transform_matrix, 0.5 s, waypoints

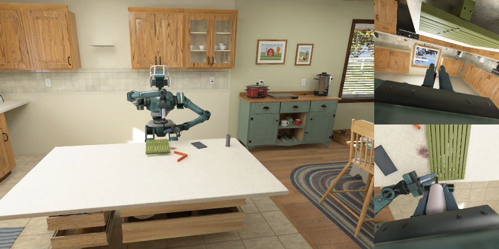R 438 12 1046, 0 0 -100, 17 -99 0, 33. L 437 23 886, 25 -96 -12, 97 25 0, 13. Base. Camera 2499 -86 1568, -95 14 -29, 15 99 0
right matrix: 0.985 0.170 0.000 0.438 0.170 -0.985 0.000 0.012 0.000 0.000 -1.000 1.046; gripper: 0.033
left matrix: -0.030 0.967 0.253 0.437 0.113 0.255 -0.960 0.023 -0.993 0.000 -0.116 0.886; gripper: 0.013
base: 0.000 0.000 0.000

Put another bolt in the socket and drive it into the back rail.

right matrix: 0.985 0.171 0.001 0.438 0.171 -0.985 0.000 0.012 0.001 0.000 -1.000 1.047; gripper: 0.001
left matrix: -0.035 0.971 0.235 0.446 0.169 0.238 -0.957 0.055 -0.985 0.007 -0.172 0.888; gripper: 0.000
